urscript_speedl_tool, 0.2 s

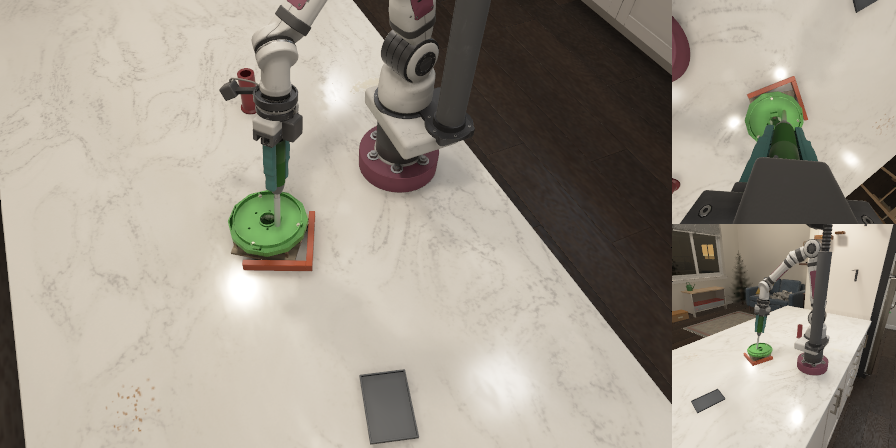R -108 764 684, -6 99 -15, -45 -16 -88, 29. Camera 943, -1 80 61, 100 1 0

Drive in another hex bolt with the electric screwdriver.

speedl(in_tool([0.077, -0.035, -0.013, 0.53, -0.03, 0.01]), a=5)
rq_move(255)
